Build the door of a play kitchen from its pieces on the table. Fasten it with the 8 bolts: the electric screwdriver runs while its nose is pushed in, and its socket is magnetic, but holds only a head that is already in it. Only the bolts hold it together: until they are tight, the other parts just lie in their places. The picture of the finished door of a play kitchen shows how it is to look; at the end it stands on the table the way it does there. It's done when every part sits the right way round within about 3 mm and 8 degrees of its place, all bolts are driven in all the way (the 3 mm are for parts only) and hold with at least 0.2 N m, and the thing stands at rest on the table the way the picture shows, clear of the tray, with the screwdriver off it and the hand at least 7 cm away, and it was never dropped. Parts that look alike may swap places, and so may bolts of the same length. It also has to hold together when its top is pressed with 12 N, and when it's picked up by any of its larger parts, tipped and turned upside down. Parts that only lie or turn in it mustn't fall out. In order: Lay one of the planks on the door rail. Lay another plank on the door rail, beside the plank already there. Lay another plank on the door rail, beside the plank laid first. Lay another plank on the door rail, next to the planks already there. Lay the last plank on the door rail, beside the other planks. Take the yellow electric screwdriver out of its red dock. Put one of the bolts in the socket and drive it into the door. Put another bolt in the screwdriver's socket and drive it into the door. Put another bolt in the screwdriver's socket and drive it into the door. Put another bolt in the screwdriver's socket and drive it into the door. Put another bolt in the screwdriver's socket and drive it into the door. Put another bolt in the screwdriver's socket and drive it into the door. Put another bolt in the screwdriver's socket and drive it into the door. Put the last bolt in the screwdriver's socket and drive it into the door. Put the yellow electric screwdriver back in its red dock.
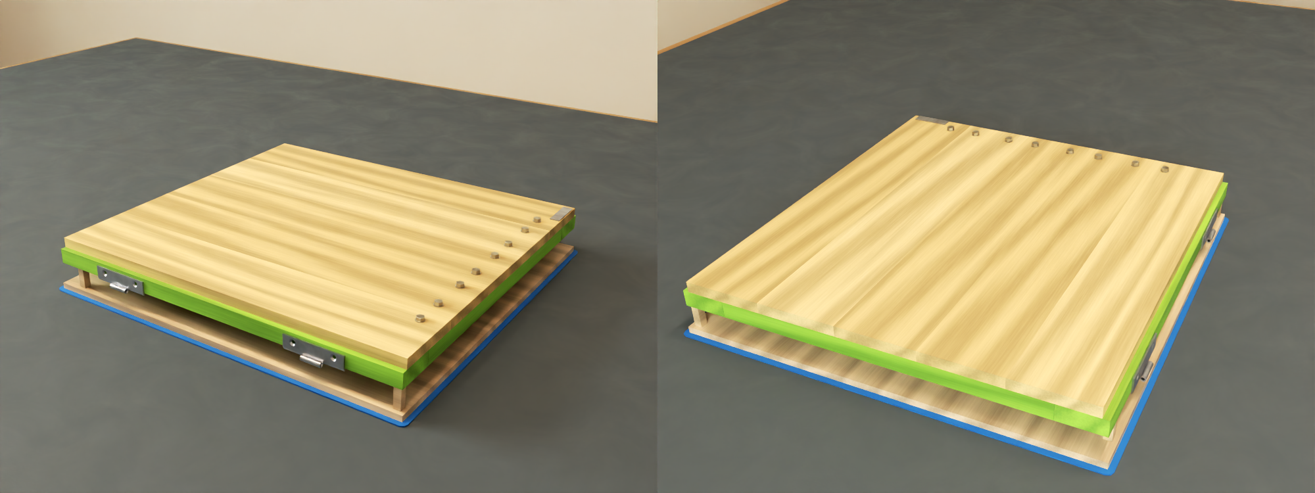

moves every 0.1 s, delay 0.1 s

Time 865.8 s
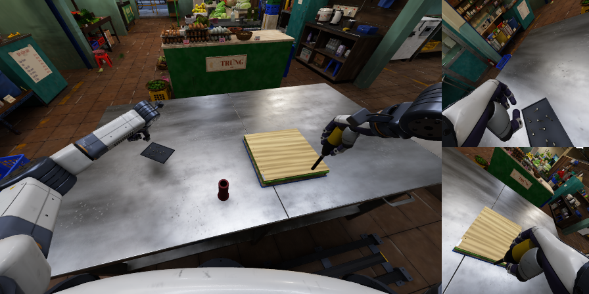C548 R582584325500600500500500600027t516524624i524566625m506566625r490543556l478542551e640553242 L405629375494600501597506476003t517466606i518440608m506457574r490460566l478461559e392584296 E500548

L503512501500482501500
L502516501500483501500
L501523500500487500500
L500527500500493500500
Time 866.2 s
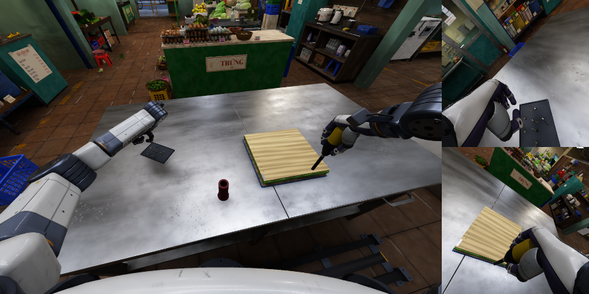C548 R582584325500600500500500600027t516524624i524566625m506566625r490543556l478542551e640553242 L406635375493600499600507501003t517466606i518440608m506457574r490460566l478461559e400587300 E500548

L500526500500497500500e507507501
L500520500
L500510500
hold
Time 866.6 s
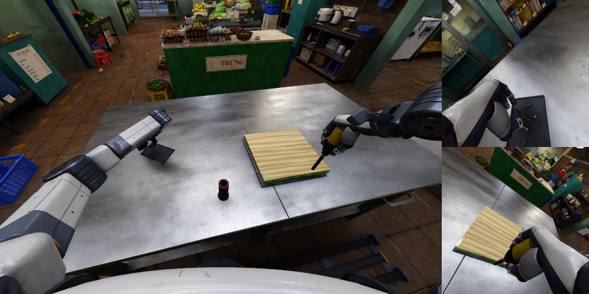C548 R582584325500600500500500600027t516524624i524566625m506566625r490543556l478542551e640553242 L406644375493600499600507506003t517466606i518440608m506457574r490460566l478461559e403590300 E500548

hold
hold
Rt503528491
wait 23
Ri497485495
hold
hold
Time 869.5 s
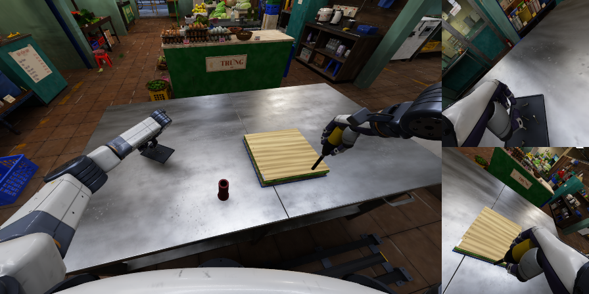C548 R582584325500600500500500600027t516524624i524566625m506566625r490543556l478542551e640553242 L406644375493600499600507506003t517466606i518440608m506457574r490460566l478461559e402590301 E500548

hold
hold
hold
hold
hold
hold
hold
hold
hold
hold
Rt502528491
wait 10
Lt500499498i499499504
Lt501495493i499503511
Lt502492486i498506515
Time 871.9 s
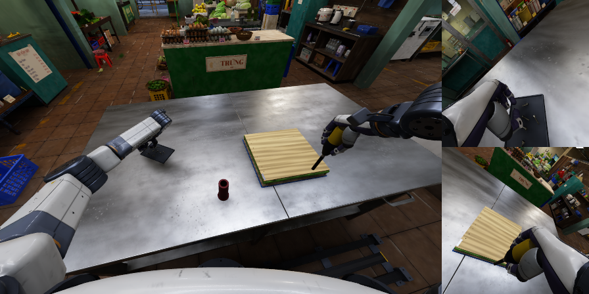C548 R582584325500600500500500600027t516524624i523566625m506566625r490543556l478542551e640553242 L406644375493600499600507506003t517466606i518440609m506457574r490460566l478461559e402590301 E500548

Lt503491481i500512511
Lt502494483i500510505
Ri498485496 Li501506500l499500500
Lt501499494i501504499
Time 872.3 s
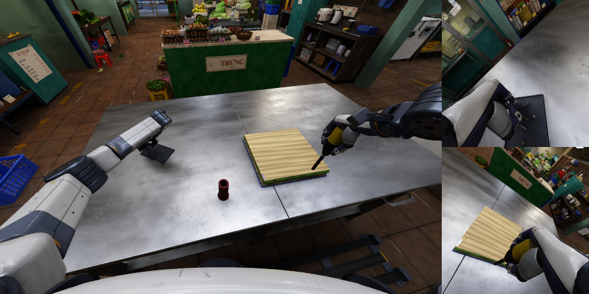C548 R582584325500600500500500600027t516524624i523566625m506566625r490543556l478542551e640553242 L406644375493600499600507506000t520456585i517449625m506457574r490460566l478461559e402590301 E500548

Li500501500
Ri498485495m499487494 Lt501500498
hold
hold
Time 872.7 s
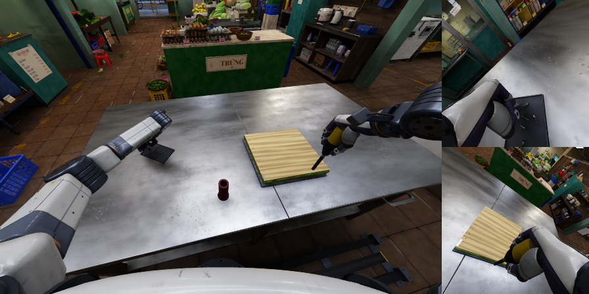C548 R582584325500600500500500600027t516524624i524566626m506566625r490543556l478542551e640553242 L406644375493600499600507506000t521456581i517452625m506457574r490460566l477461559e402590301 E500548

Rm500487495
hold
L500496500500501500500
L500485500500504500500
L499478501500507500500
L497481502500513499500
